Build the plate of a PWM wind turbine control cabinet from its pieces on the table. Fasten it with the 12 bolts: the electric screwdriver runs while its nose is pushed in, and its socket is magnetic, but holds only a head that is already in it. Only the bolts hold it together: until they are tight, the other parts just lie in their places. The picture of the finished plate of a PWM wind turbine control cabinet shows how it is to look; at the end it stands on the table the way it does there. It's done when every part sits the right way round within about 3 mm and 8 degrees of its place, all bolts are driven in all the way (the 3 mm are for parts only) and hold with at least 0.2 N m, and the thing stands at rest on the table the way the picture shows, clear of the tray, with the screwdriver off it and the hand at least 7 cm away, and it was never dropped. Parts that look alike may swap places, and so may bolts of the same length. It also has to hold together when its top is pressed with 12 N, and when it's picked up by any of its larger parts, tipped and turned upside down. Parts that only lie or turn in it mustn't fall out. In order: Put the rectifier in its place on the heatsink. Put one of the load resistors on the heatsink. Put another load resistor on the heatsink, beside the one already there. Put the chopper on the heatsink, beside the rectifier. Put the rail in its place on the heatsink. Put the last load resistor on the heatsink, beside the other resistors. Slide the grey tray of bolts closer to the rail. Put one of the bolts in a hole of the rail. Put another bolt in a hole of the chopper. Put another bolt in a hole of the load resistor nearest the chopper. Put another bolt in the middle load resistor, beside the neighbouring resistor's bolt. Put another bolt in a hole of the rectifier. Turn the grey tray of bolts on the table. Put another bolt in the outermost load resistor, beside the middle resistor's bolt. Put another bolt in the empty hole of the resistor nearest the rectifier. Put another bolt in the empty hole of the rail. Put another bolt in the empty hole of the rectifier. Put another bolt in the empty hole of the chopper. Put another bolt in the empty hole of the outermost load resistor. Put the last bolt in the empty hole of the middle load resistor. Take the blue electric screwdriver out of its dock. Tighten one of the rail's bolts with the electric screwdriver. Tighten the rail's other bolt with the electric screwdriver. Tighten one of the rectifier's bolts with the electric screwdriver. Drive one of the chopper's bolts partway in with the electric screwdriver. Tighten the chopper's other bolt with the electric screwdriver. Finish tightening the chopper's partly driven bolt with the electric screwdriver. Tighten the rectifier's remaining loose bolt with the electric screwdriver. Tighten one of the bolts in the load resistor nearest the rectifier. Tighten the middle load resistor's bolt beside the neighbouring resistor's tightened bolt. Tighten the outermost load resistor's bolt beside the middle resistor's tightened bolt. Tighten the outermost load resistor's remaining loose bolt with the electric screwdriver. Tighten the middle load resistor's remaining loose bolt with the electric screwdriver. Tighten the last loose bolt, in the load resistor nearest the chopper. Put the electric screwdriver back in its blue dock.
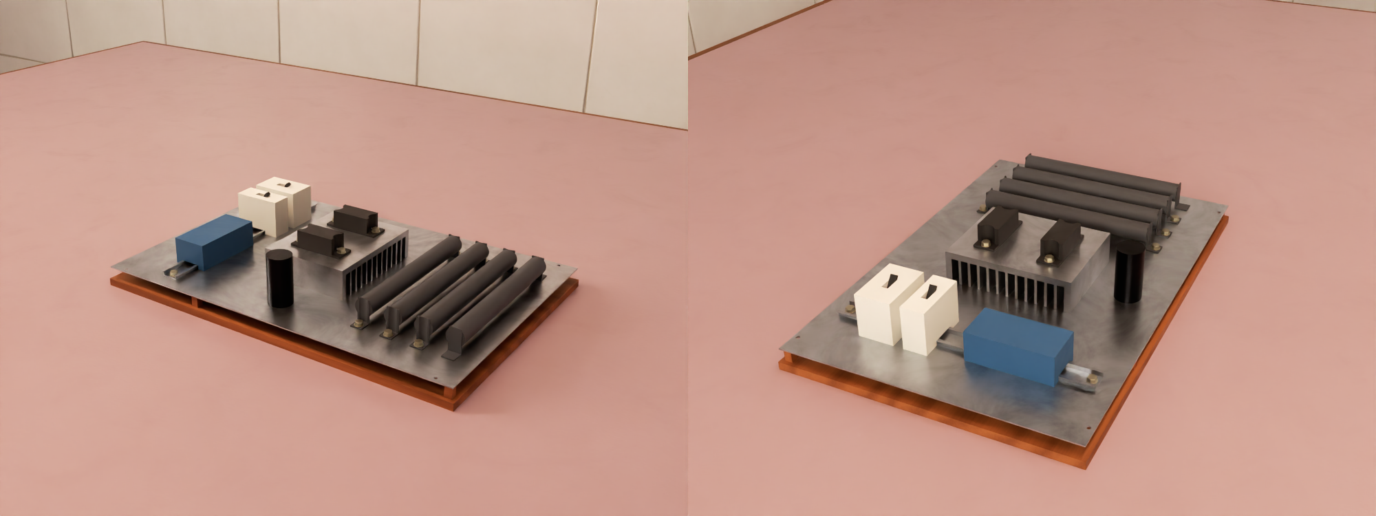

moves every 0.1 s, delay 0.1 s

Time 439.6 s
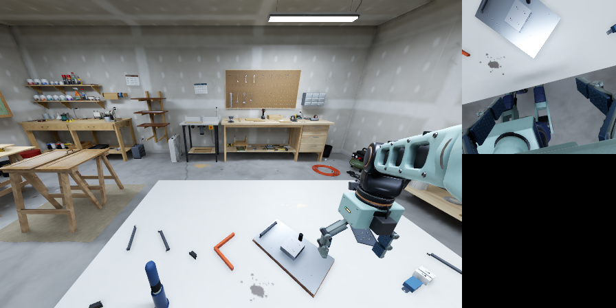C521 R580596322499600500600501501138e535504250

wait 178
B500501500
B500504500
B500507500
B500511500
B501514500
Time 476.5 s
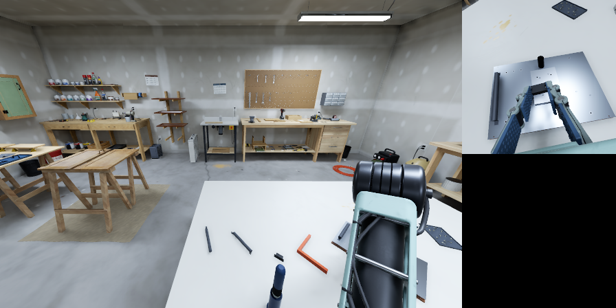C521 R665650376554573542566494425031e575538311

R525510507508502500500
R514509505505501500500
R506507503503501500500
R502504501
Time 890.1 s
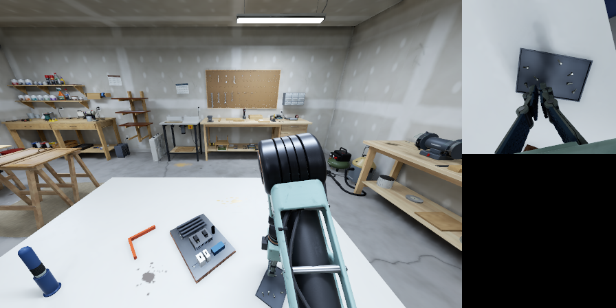C521 R540664352499600502486501401006e523522307

R499500498500482500500
R499500498500483500500
R499500498500482500500
R499500499500482500500
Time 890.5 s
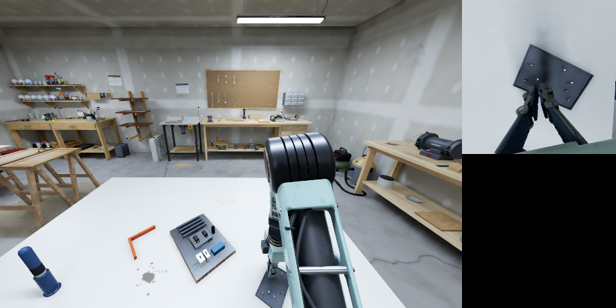C521 R539664352499600501513502401006e525521307

R499500499500482500500
R499500498500483500500
R499500498500483500500
R499500498500482500500
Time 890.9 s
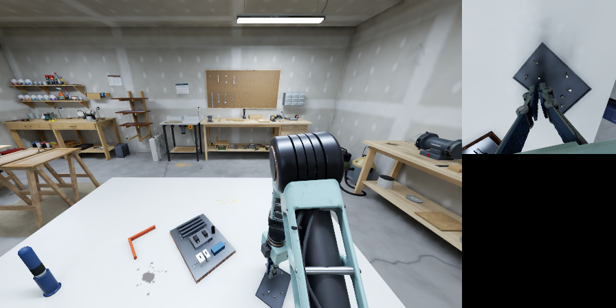C521 R539664351499600501543502410006e528521306

R499500498500482500500
R499500498500482500500
R499500499500482501500
R500500499500483500500
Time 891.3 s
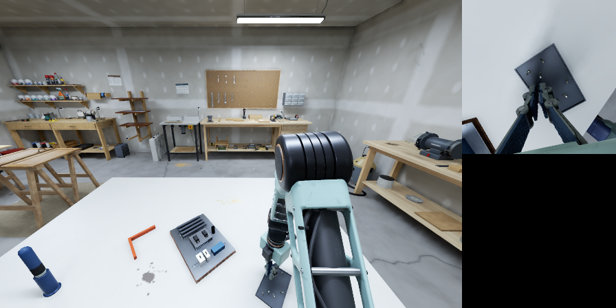C521 R539664350498600501564502423006e530520305

R499500498500482500500
R498499498500482500500
R499499499500482500500
R499500499500482500500
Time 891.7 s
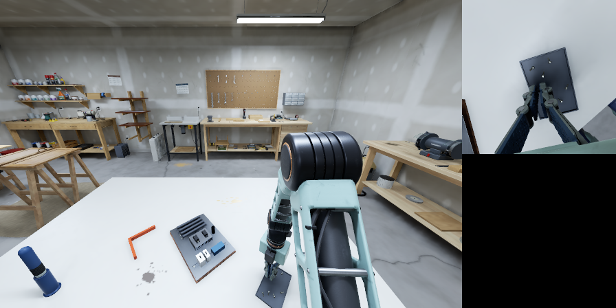C521 R538664349498600500582502443006e532520305

R499500498500483500500
R500500498500483500500
R500500498500482501500
R499500498500482501500
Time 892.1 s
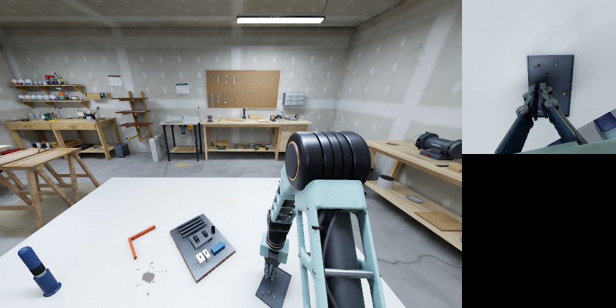C521 R538664349498600500595502468006e534519305

R499500498500482500500
R499500499500483500500
R499500499500483500500
R499500498501482500500
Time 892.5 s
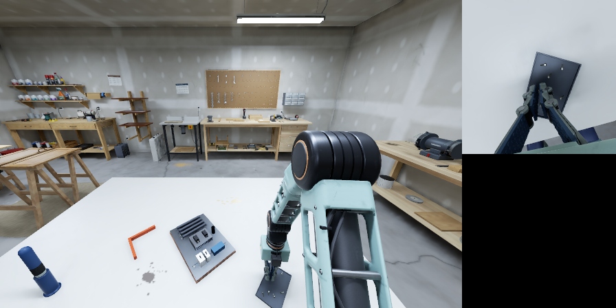C521 R538664348498600499600502495006e537519304

R499500498501482500500
R499499498500482500500
R499500498500482500500
R499500498500482500500
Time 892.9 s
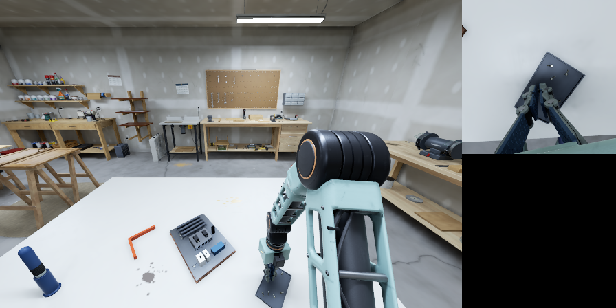C521 R538664347498600499597502523006e539519303

R499500498500482500500
R499500498500483500500
R499500498500483500500
R500500499500483500500
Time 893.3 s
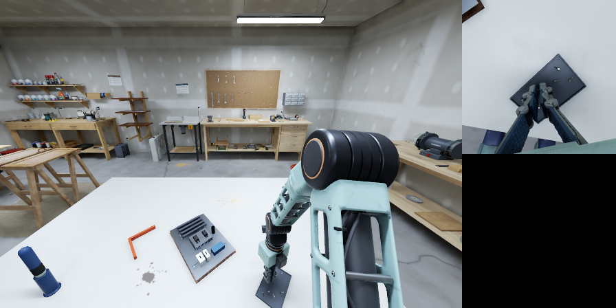C521 R537664346498600499587502549006e541519303

R499501499500485500500
R499503499500488500500
R499504499500491500500
R500505499500495500500
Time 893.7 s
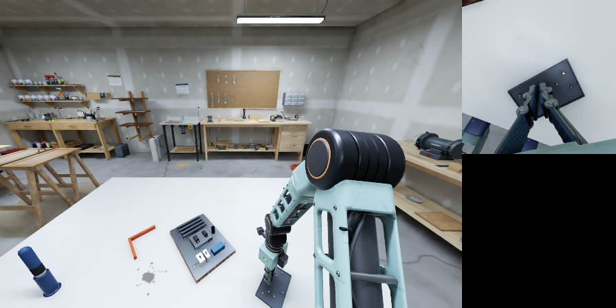C521 R537664346499600499574502567006e543519303

R500506500500498500500
R500505501
R500504501
R500503500
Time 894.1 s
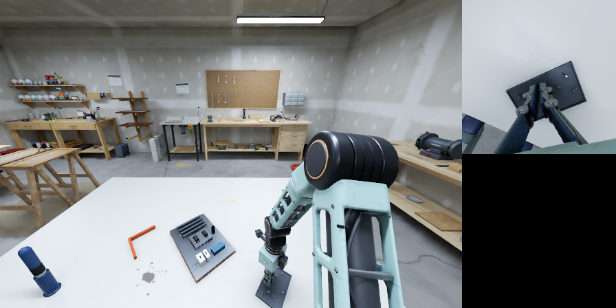C521 R537667346499600499571502571006e543520305

hold
hold
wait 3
R500500500500500500506
hold
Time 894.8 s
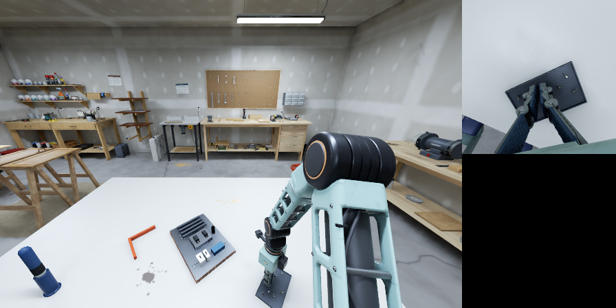C521 R537668346499600499571502571006e543521306

hold
hold
hold
hold
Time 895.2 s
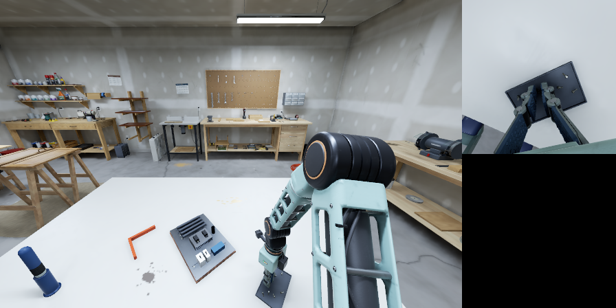C521 R537668346499600499571502571012e543521305

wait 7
R500499500
R500498500
R500496500
R501495500
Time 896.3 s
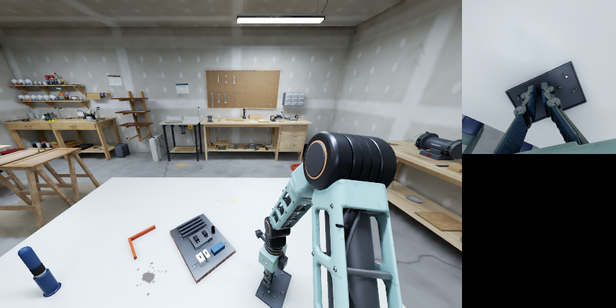C521 R537667346499600499571502571012e543521305

R502494501500500500540
R503494502500500500540
R503494504500500500540
R503495504500500499540
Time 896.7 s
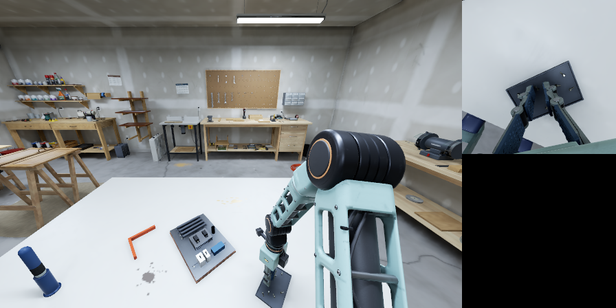C521 R538665346499600499571502571028e544519303

R503497503500500499540
R501498502500500500540
R501499501500500500540
R500500500500500500540
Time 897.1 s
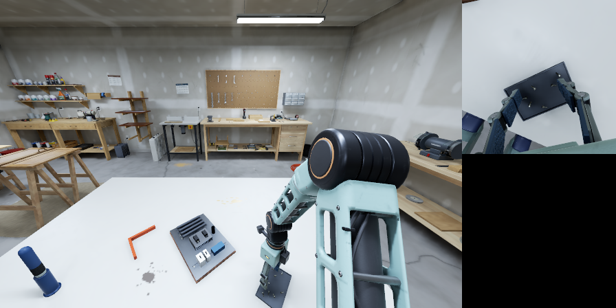C521 R539663348499600499571501571085e544519302

R500500500500500500539
R500500500
hold
hold
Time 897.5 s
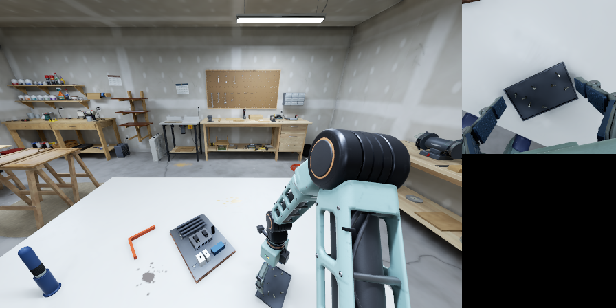C521 R539663348499600499571501571138e544519302

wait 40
R500499500
R500497500
R500495500
R500492500500503502500
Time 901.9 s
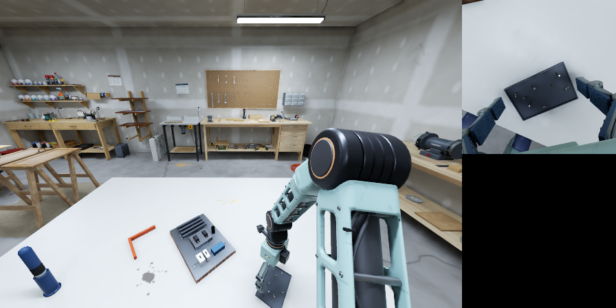C521 R539662348499600499571501571138e544519302

R500489500500506503460
R500486500500509505460
R500486500500512506460
R501487500500514507460
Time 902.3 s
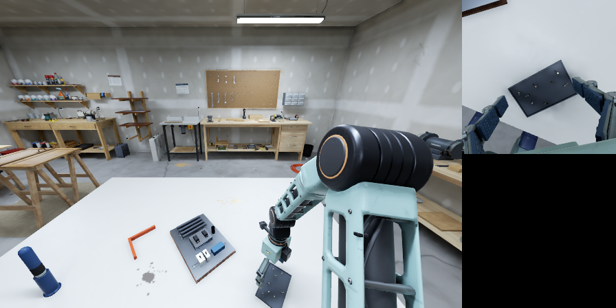C521 R539658348495600499576505564121e546516298

R500488499499515508460
R500490499498516509460
R501492499498516509460
R500494499498515509466
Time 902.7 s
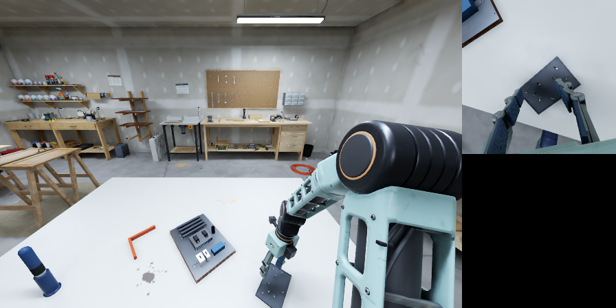C521 R539652347483599500588515545062e550515293

R500494499497516509500
R500494499497516509500
R500494500496515509500
R500495499495515509500
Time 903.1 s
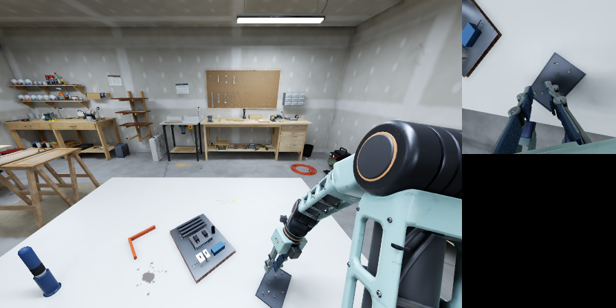C521 R539650347471596502593528522028e554515291

R501495499495515509500
R501494499495515509500
R500494500495515509500
R500495500494514509500
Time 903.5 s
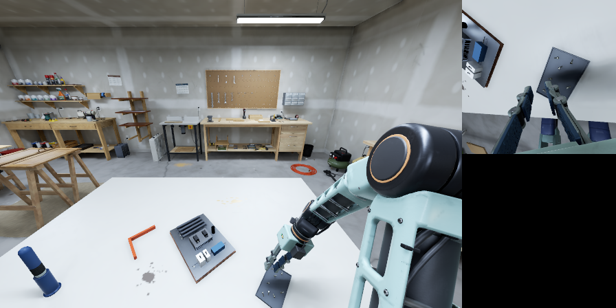C521 R539647346458591503591542497028e558515290

R500496499493514509500
R501496499493514509500
R501496499493513509500
R501496499492513509500
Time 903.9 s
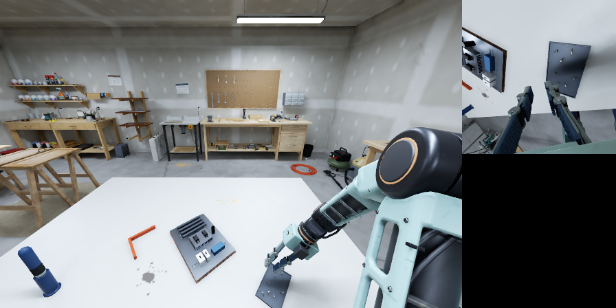C521 R539645346447585504581552474028e562517290

R500497500492513509500
R500497500492513509500
R501498499491512509500
R501499499490512509500
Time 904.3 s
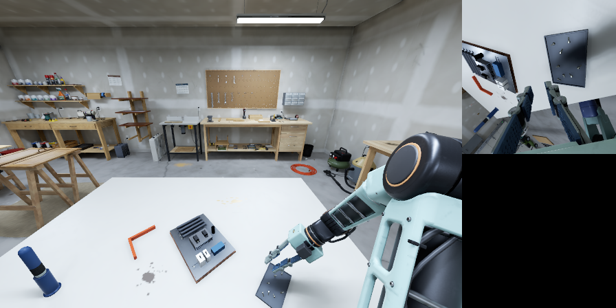C521 R539643346437578506566557452028e566519292

R500500500490512510500
R500500499490511510500
R501501499490511509500
R501502499489511509500
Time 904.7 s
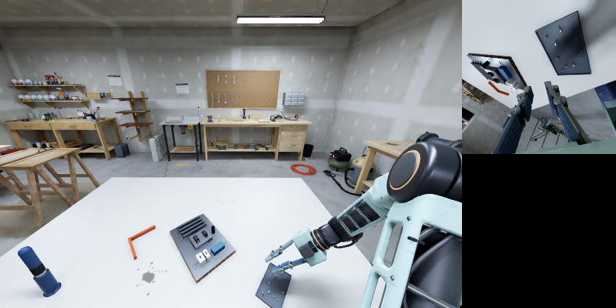C521 R540643345428569507547556432028e571523295

R500502499489511510500
R500503499489510509500
R501504499488509509500
R501505500488509510500
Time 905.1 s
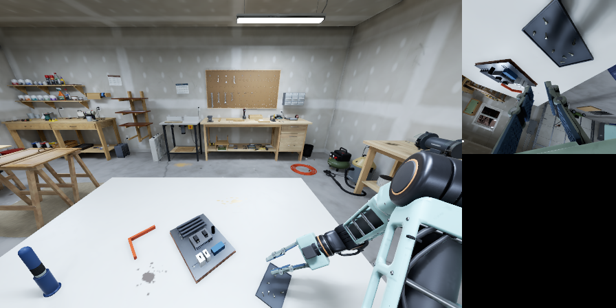C521 R540644345419558508525547415028e578530299

R501507499488509510500
R500508499487508509500
R500509500487508509500
R501512500487507510500
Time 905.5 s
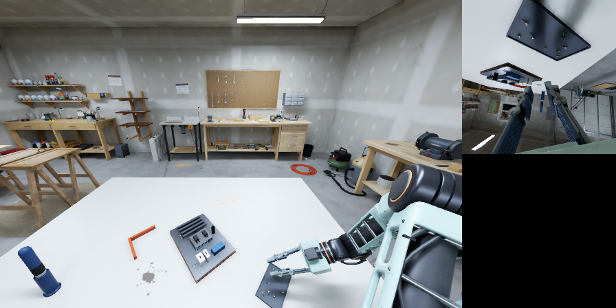C521 R540647345413549508510533406028e583536302

R501516499487507510500
R500520499487507509500
R500522499487506508500
R501521499490504507500
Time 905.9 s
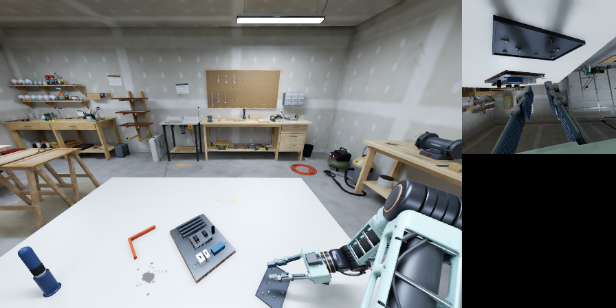C521 R540654345408538509496514401028e589547308

R501519499493503505500
R500514500495502503500
R500509500497502501500
R500505500499501500500
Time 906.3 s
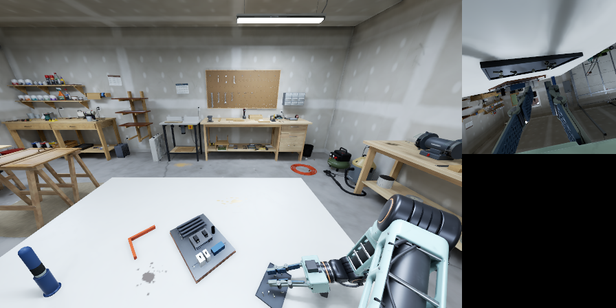C521 R541662344405531509490501400028e593558312

hold
hold
hold
hold
hold
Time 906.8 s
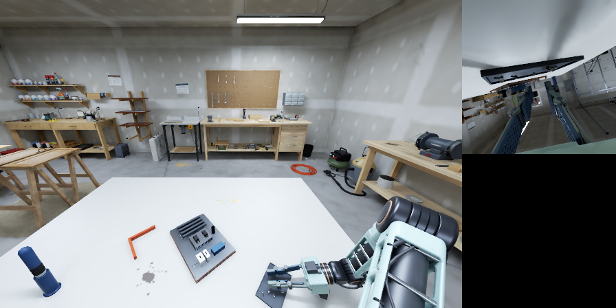C521 R541663344405531510489500401028e594559312

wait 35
R499500500500500500491
R499502501
R499504501500500501487
R499506500
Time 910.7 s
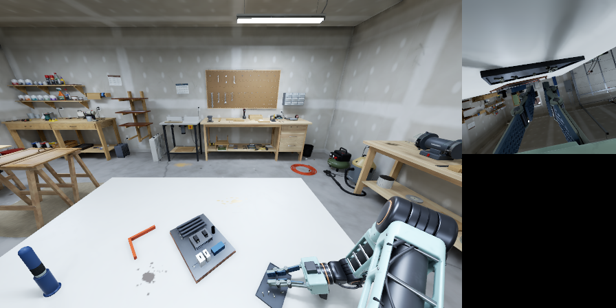C521 R541663345405531510489500401016e594559312

R499508500
R499509500
R500509500
R500508500
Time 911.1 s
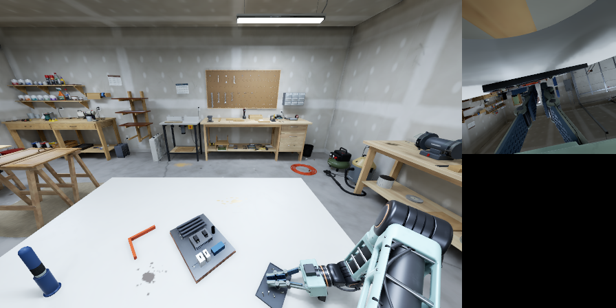C521 R540667345405530510490500401011e595564313

R500507501
R500505501
hold
R500503500500501499500
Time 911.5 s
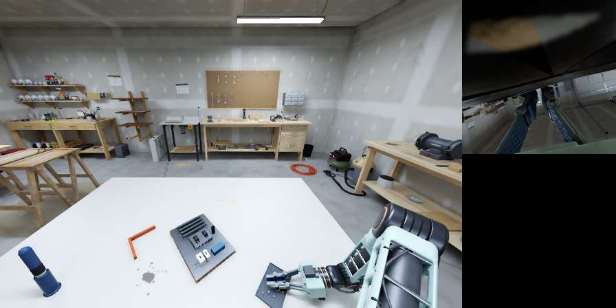C521 R540669345405530510490500401011e595566314

hold
hold
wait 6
R501501500
R501500499500500498500
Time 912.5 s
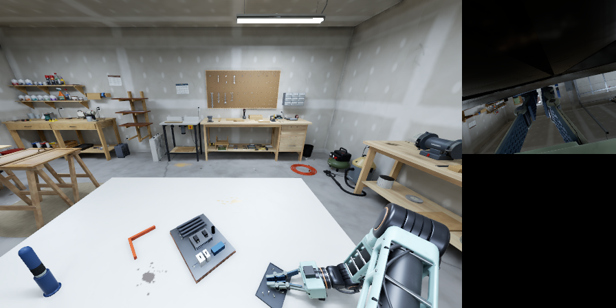C521 R540669345405530511489500401011e595565314

hold
R501501499
hold
hold
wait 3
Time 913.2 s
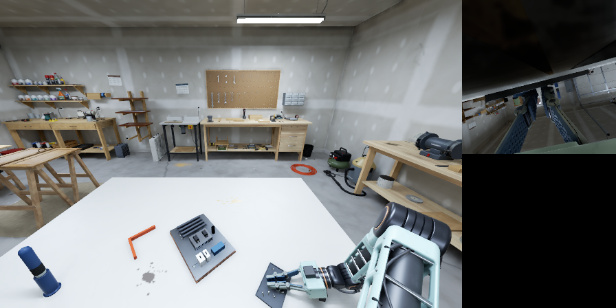C521 R540669345405531511489500401011e595564313

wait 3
R501501500500500500495
R501501500500500500495
R501501501500500499491
hold
R500501500
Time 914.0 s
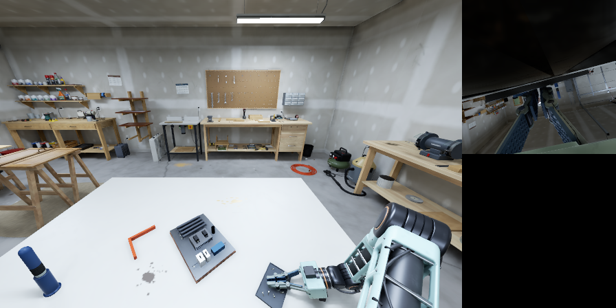C521 R540669345405531511489500401006e595565313

hold
hold
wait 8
R500500500
R500498500
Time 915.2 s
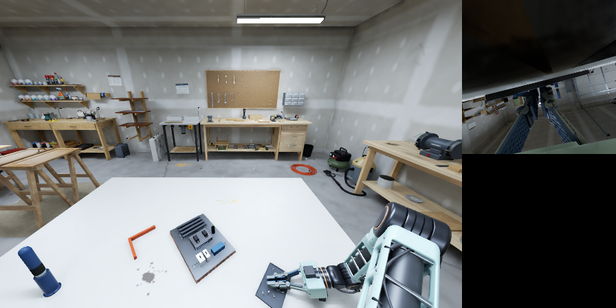C521 R540669345406531511489500401006e595564313

R500496500
R499492501501500500500
R498489501502499500500
R496485502503498498500
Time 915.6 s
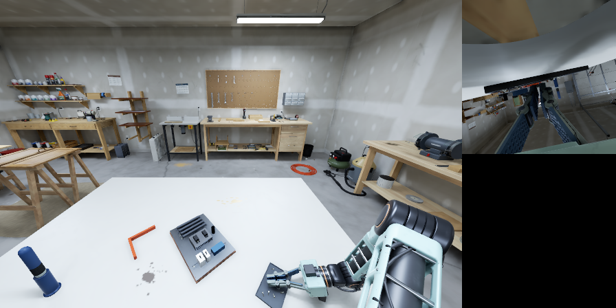C521 R540666345406532511489502401006e594561312

R493480504506498496500
R489476506509497494500
R486475508511495493500
R485477510513494492500
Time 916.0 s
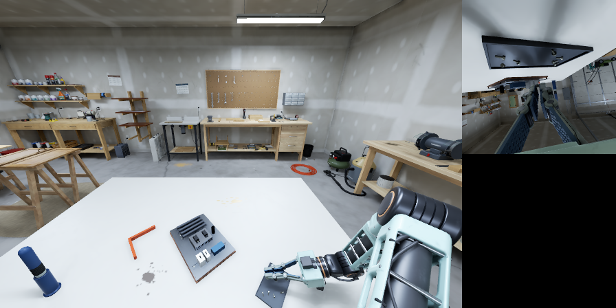C521 R536657347408537511494513401006e590552310

R484482510514493491500
R484488510513493490500
R484493510513493490500
R483496510513492491500
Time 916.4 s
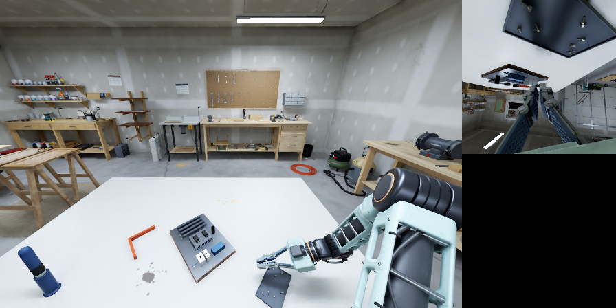C521 R529650351413548510507533406006e582539307

R484498510513492491500
R484499511513492490500
R484499510512491490500
R483499510512491490500
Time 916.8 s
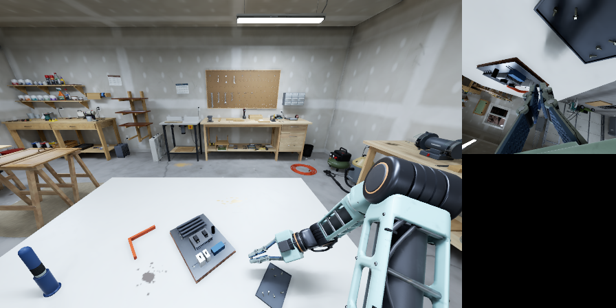C521 R521650356420559509527550418006e573532307

R484499511512490490500
R484499510511490491500
R483499510511489491500
R483500510511489490500
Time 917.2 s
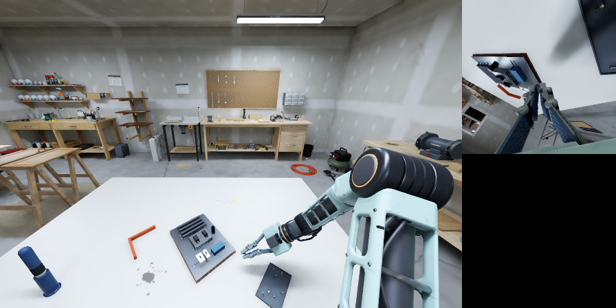C521 R513649360428569509547558434006e565528307

R484500511511489490500
R484500511510489490500
R484500511510488490500
R483500510509488491500
